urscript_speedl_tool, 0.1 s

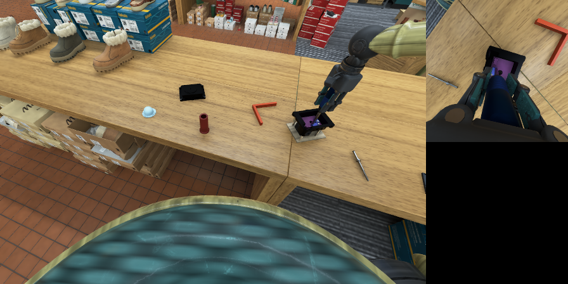R 439 471 527, 0 100 1, -19 -1 98, 31. Base. Camera 654, 0 81 59, 100 0 0

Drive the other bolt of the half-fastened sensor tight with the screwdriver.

speedl(in_tool([0.001, 0.001, -0.053, 0.00, 0.00, 0.00]), a=5)
rq_move(255)
set_base([0.000, 0.000, 0.00])
